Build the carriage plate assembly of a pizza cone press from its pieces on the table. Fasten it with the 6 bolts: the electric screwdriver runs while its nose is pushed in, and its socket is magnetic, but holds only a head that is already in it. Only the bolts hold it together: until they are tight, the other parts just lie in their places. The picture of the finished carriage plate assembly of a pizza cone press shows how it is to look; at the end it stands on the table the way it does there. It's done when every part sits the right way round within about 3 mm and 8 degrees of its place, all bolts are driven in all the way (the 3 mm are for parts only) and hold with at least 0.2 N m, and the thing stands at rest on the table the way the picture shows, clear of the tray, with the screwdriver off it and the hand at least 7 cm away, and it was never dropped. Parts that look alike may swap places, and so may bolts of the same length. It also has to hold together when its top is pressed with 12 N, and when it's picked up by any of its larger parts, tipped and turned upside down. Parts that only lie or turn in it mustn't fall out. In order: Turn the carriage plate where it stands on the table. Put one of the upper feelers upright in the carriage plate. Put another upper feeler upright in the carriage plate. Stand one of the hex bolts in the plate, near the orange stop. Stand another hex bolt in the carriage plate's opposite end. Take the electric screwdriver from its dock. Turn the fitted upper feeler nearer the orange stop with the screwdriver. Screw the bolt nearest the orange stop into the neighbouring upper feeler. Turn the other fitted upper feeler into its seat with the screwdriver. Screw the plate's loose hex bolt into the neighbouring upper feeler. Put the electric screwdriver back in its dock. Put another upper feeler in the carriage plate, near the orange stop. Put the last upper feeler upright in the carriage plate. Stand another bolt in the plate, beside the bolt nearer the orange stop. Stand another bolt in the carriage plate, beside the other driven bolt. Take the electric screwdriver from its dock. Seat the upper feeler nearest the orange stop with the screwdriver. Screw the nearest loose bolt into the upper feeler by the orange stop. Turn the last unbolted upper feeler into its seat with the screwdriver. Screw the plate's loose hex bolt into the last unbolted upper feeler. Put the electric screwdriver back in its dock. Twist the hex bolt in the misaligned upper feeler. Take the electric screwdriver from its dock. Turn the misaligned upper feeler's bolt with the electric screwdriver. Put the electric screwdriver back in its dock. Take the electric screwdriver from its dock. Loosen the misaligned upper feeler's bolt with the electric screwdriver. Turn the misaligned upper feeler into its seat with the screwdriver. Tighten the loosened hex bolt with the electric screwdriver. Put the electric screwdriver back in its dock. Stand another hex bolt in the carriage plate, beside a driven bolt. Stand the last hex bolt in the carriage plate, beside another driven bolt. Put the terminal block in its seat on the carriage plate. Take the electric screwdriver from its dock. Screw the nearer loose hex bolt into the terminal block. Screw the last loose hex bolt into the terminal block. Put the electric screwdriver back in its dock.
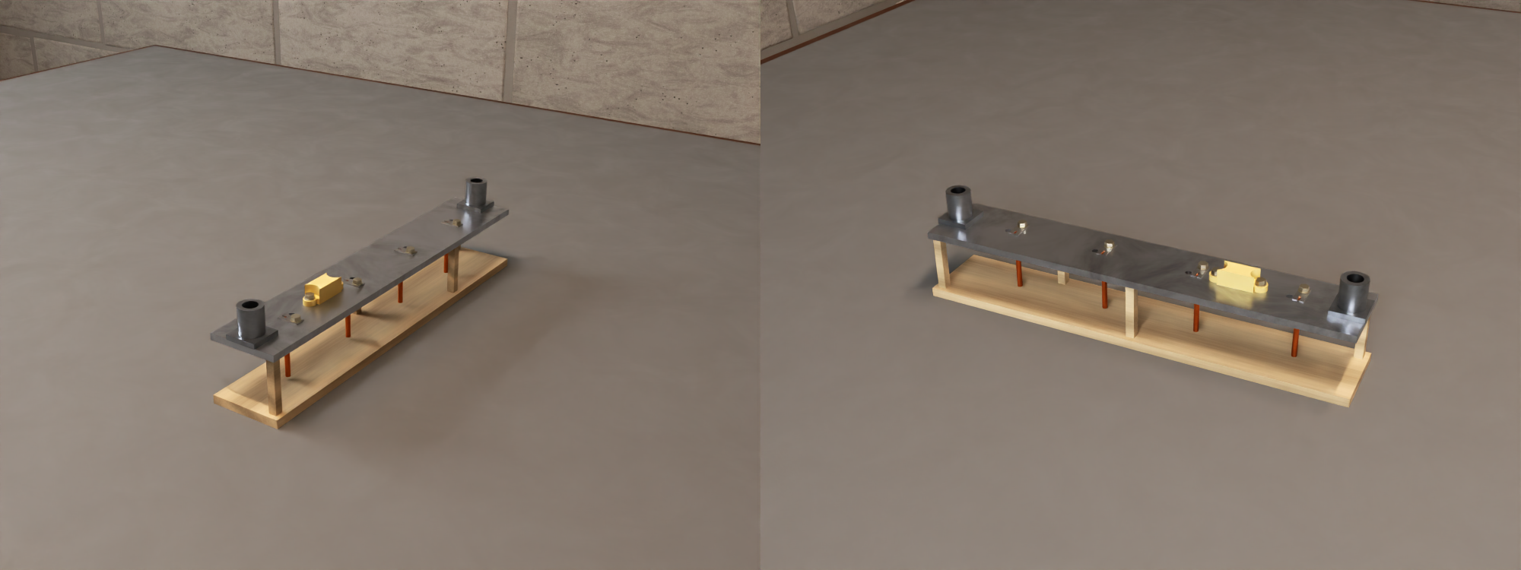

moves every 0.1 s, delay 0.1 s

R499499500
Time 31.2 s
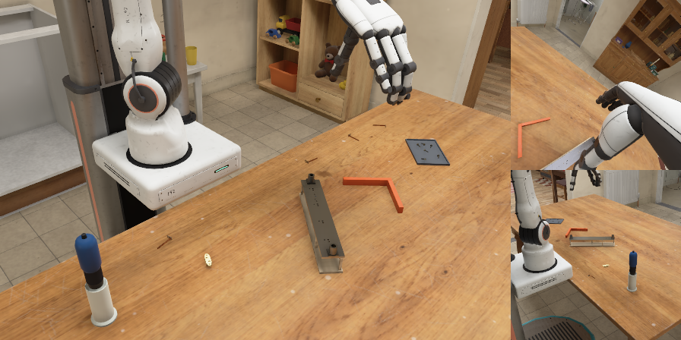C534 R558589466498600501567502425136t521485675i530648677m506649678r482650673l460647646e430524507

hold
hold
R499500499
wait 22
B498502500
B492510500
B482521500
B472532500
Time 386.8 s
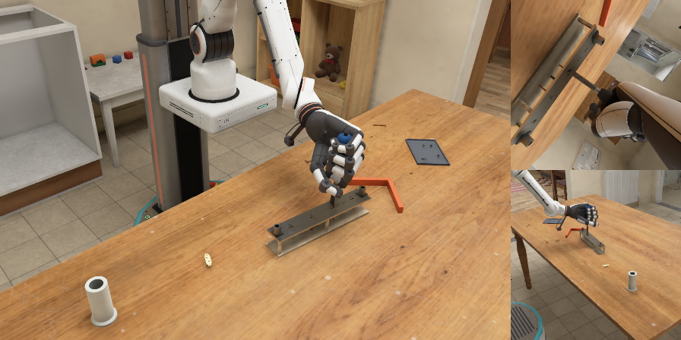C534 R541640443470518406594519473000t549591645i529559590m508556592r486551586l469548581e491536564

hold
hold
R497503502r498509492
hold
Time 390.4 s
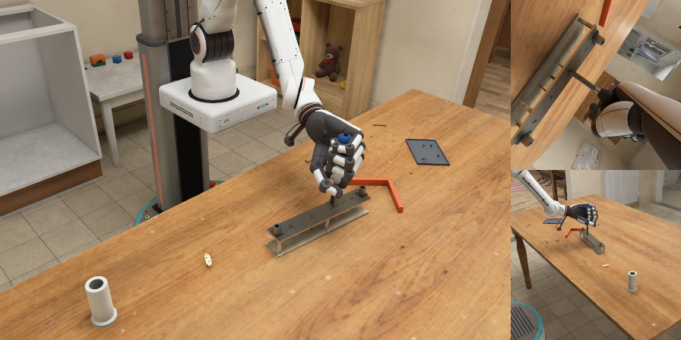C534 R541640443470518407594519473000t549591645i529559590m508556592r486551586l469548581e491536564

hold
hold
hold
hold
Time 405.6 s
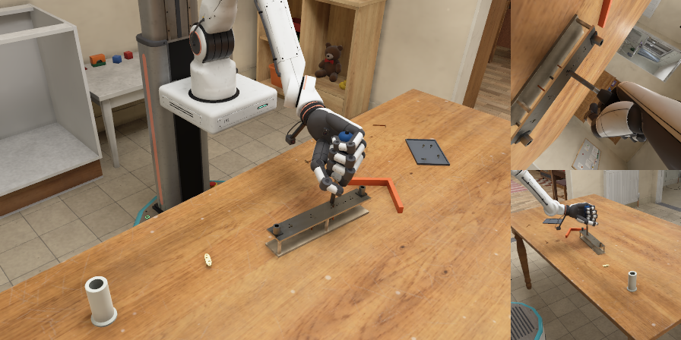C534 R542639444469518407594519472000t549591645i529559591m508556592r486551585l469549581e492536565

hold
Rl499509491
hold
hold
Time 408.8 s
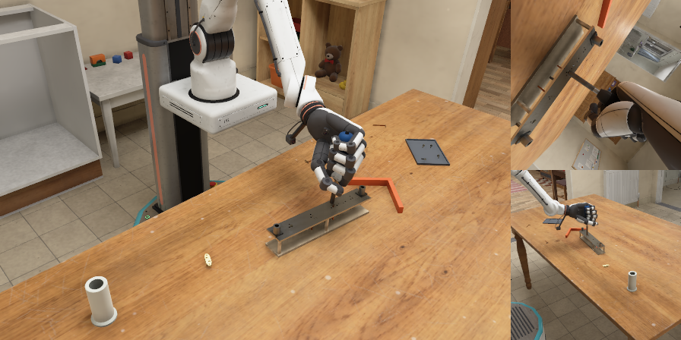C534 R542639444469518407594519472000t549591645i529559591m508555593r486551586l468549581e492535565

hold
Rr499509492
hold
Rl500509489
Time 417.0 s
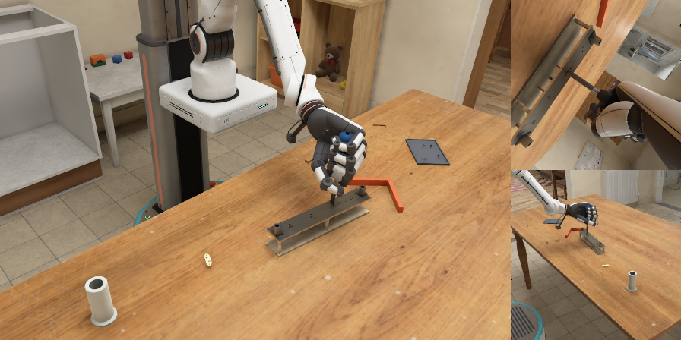C534 R542639443469520407594519472000t549591645i529559591m507555593r486551586l468548581e491535565

hold
R500499501499500500500
hold
Rm500509493r500509492
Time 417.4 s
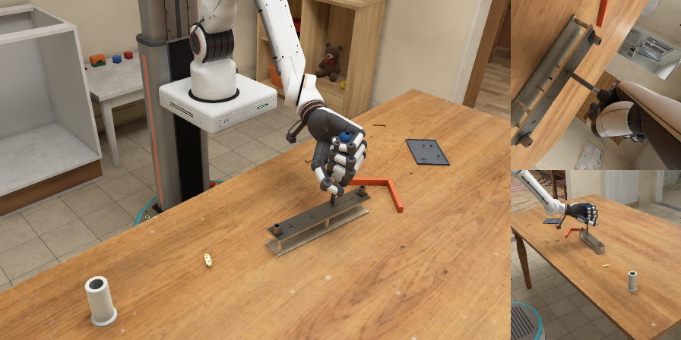C534 R542639443469521407594519472000t549591645i529559591m507555593r486551586l468548581e491535565

hold
Ri500508493
hold
hold
hold
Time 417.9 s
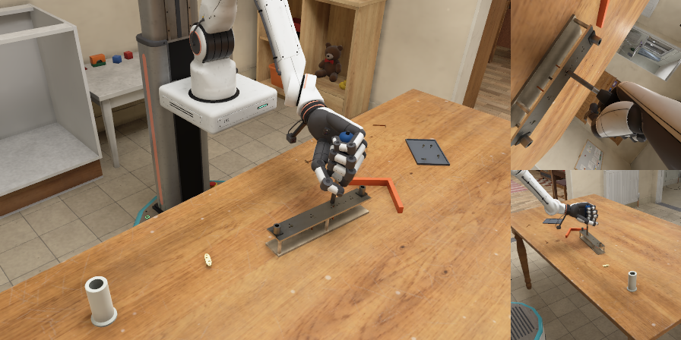C534 R542639443469521407594519472000t549591645i529559591m508555593r487551586l468548581e491535565

Rr499509492
Rl500509490
hold
hold
hold
Ri501507492
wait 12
Rr498509492
hold
hold
hold
Rm500509492
hold
Rr499509492
hold
hold
hold
hold
hold
hold
hold
Rr500509492
Rm500509493
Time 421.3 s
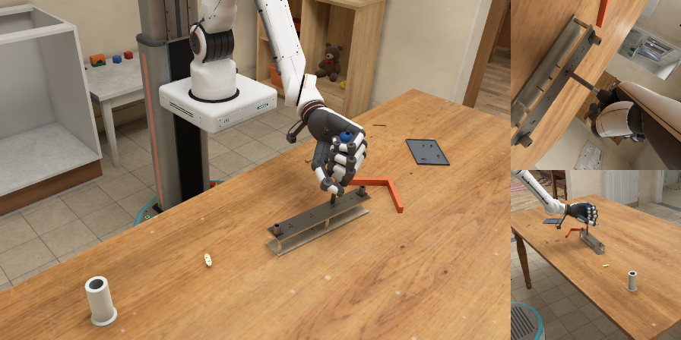C534 R542639443469520407594519472000t549591645i529559591m508555592r486551586l468548581e491535565

hold
hold
hold
Ri500507492
hold
hold
Rr499509493
hold
hold
hold
Rr499509492
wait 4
R499498501
R499496501
R500495501
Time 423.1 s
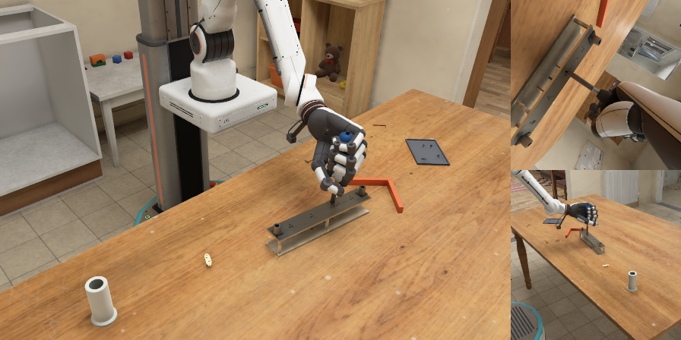C534 R542639443469521407594519472000t549591645i529559591m508555593r486551586l468548581e491535566

R500493501
R500493501
R500493501
R500493501
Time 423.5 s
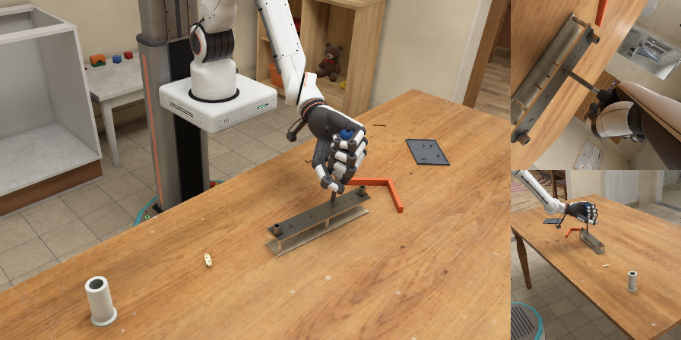C534 R542637444469519407594519472000t549591645i529559591m508555593r486551586l468548581e491535566

R500491501
R499491501
R499493501
R499495501
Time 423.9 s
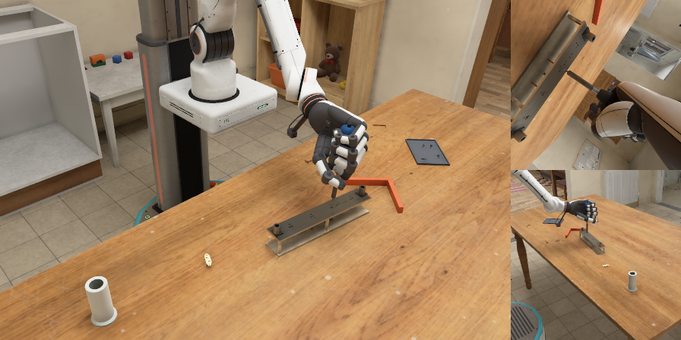C534 R542634444469519407594519472000t549591645i529559591m508555593r486551586l468548581e490534568

hold
Ri501507493
hold
hold
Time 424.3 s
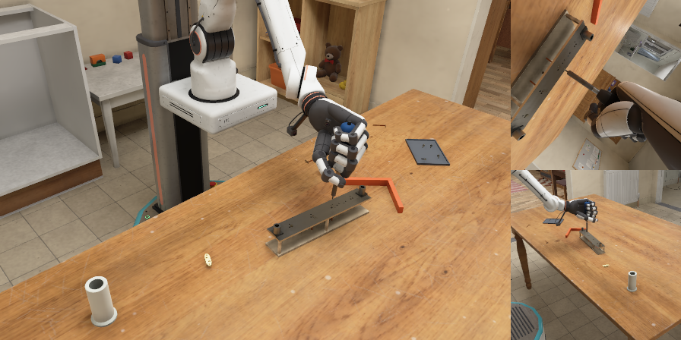C534 R542634444469519407594519472000t549591645i529559591m508555593r486551586l468548581e489533569

hold
hold
Rr498509492
hold
hold
Rm499509492
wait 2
Rr499509492
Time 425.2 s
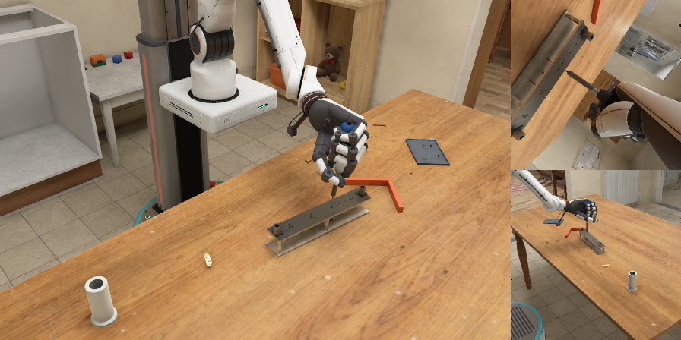C534 R542634444469519407594519472000t549591645i529559591m507555593r486551586l468549581e489533569

hold
Rl500509491
Ri500507492
hold
hold
Rl500509490
hold
Rm500509493r500509491
hold
hold
Ri501507492
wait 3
Rr499509492
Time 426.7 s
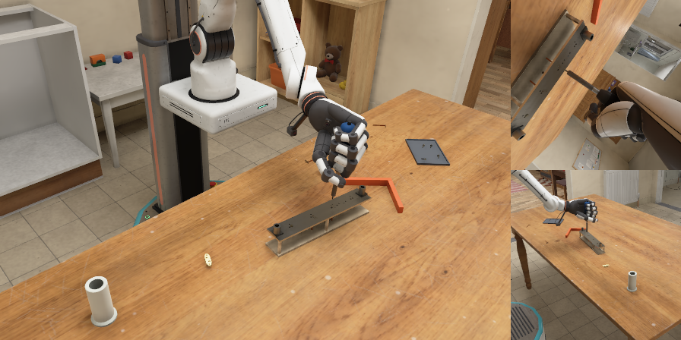C534 R542634444469519407594519472000t549591645i529559591m508555593r487551586l468549581e489533569

hold
hold
hold
Rm500509492
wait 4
Rl499509489
hold
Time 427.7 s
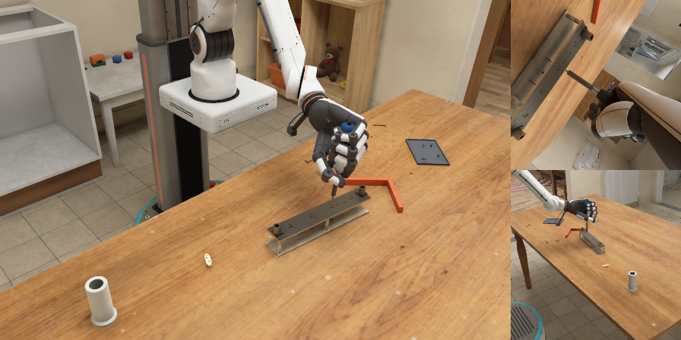C534 R542634444469519407594519472000t549591645i529559591m508555593r486551586l468549581e489533569

Rr498509492
hold
Rl500509490
hold
Rr499509492
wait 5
Ri500508493
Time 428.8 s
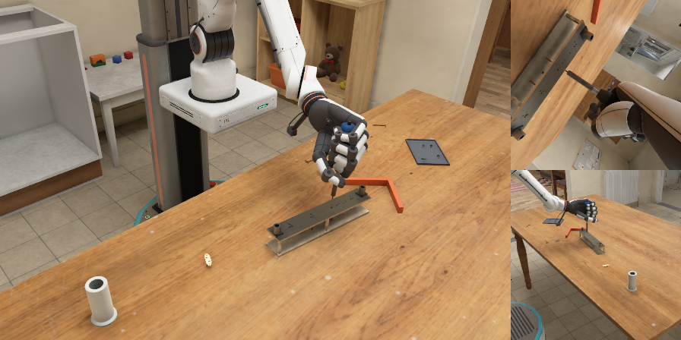C534 R542634444469519407594519472000t549591645i529559591m508555592r486551586l468549581e489533569

hold
Rm500509493
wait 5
Rr500509492
hold
Ri501507492
hold
hold
hold
hold
Rr499509492
hold
hold
Rm499509493
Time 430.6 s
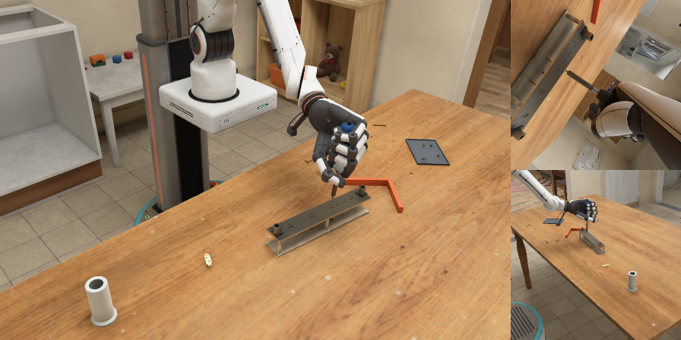C534 R542634444469519407594519472000t549591645i529559591m507555593r486551586l468549581e489533569

hold
hold
hold
hold
Rr498509493
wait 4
Rm500509493r499509492
hold
hold
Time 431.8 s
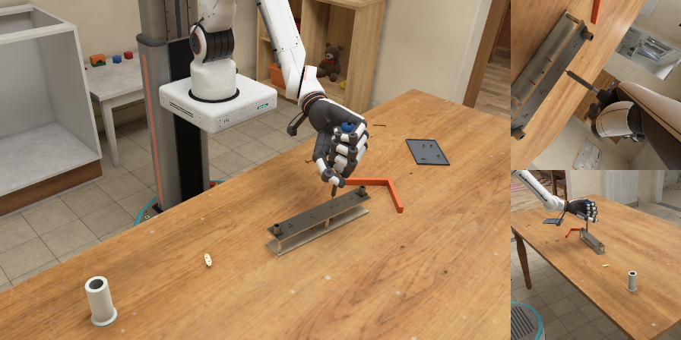C534 R542634444469519407594519472000t549591645i529559591m508555593r486551586l468549581e489533569

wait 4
Rr500509492
hold
hold
hold
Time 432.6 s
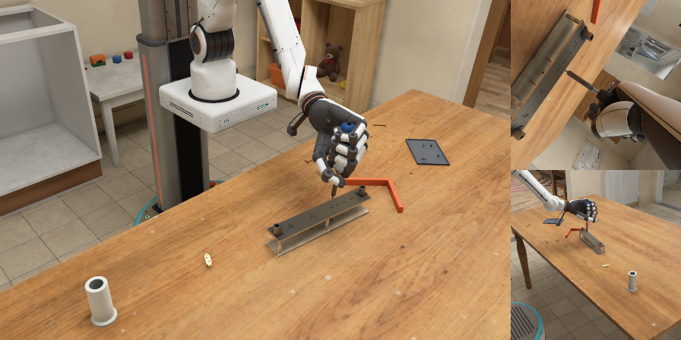C534 R542634444469519407594519472000t549591645i529559591m508555593r487551586l468549581e489533569

hold
hold
Ri500508493
hold
Rr499509493
Rl500509489
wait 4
Ri501507492
hold
R499499501500500499500l500509490
R497499503498500497500
R494499506495500495500m500509492
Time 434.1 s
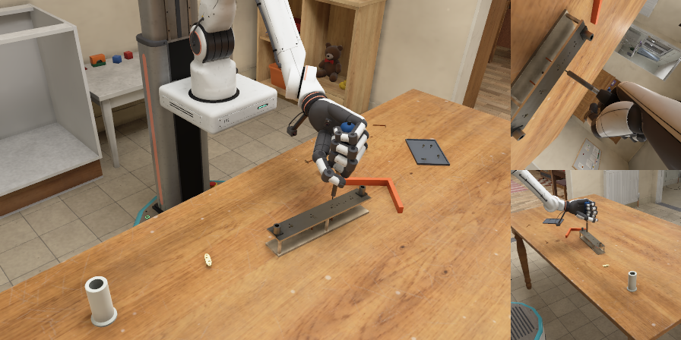C534 R542633444469519407594519472000t549591645i529559591m508555593r486551586l469549581e489533569

R491498510491499492500
R489499513488499490500r498509492
R487501515486499490500
R487503514486499490500
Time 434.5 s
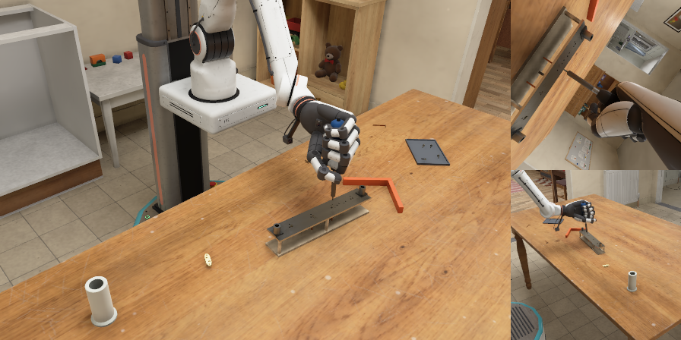C534 R539633447471512405596507472000t549591645i529559591m508555592r486551586l469549581e490534567

R489503513487499491500
R491503511489500493500
R494503506493501497500r499509492
R497502502
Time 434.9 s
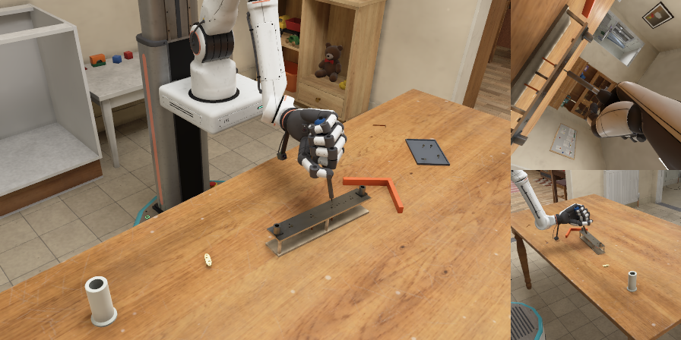C534 R534633454475497403596485475000t549591645i529559591m508555592r486551585l469549581e494540558

R498501500m500510493
R499501500
hold
Rr499509493
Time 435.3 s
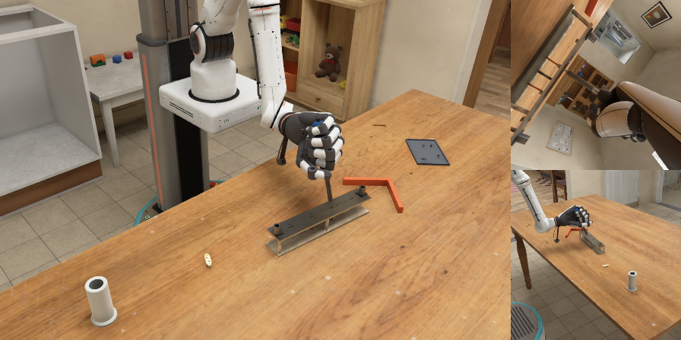C534 R534634454474494404596485475000t549591645i529559591m508555592r486551585l469549581e495542556

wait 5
R499499501
R499499502
hold
R499499502
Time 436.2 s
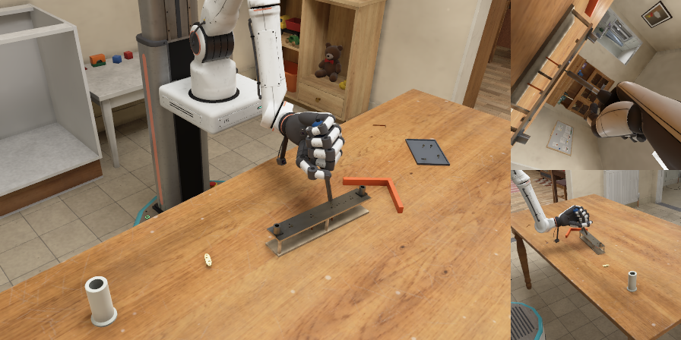C534 R533634454473494404595485475000t549591645i529559591m508555592r486551586l469549581e495542556

Rr500509493
hold
R498500501i500508493
hold
R498499502
hold
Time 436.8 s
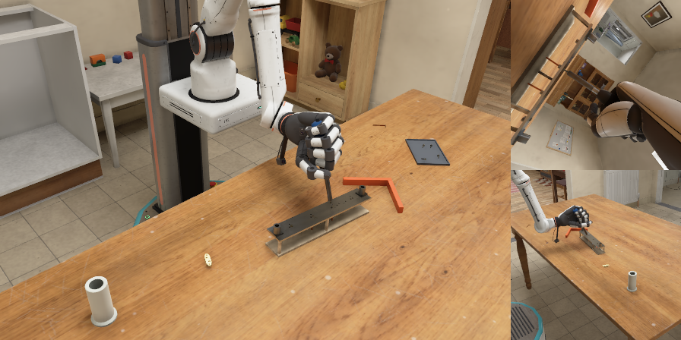C534 R533634454473494404595484475000t549591645i529559591m508555593r487551586l469549581e495542556

Rr499509493
hold
hold
hold
Ri501507492l500509491
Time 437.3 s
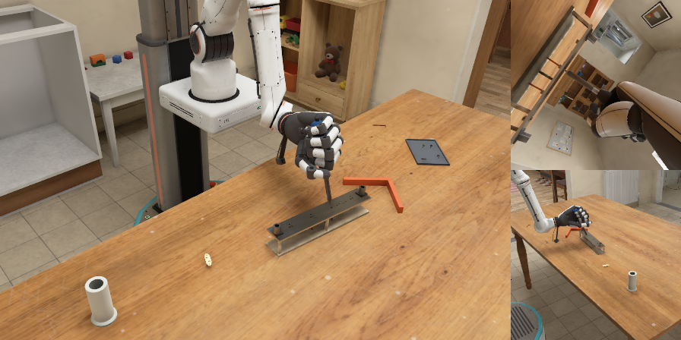C534 R533634455473494404595485475000t549591645i529559591m508555593r486551586l469549581e495542556

hold
R499499501
R500499500501500500500r499509492
R502499496504500502500
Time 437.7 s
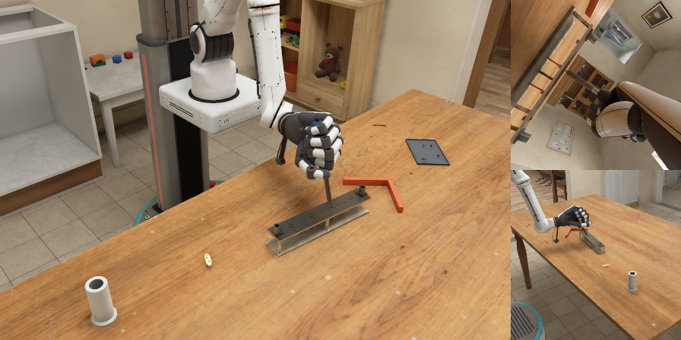C534 R533634455473494404596485475000t549591645i529559591m508555593r486551586l469549581e495542556

R505499493507500504500
R506499491509500505500
R506499491509500505500
R506499492510500505500
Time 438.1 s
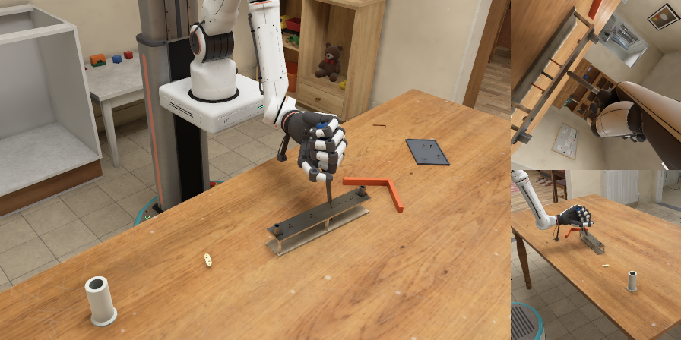C534 R535635451473500404596493473000t549591645i529559591m508555593r486551586l469549581e494540559

R507500492510499505500m499509493
R506501492510499505500
R506501492510499505500
R506502492510499504500
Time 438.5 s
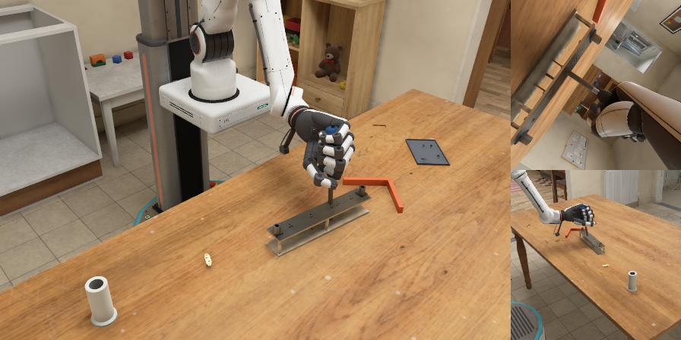C534 R538637447472509404596505472000t549591645i529559591m507555593r486551586l469549581e492537563

R505502493509499504500
R502502497
R500501500502500500500
Rl499509490
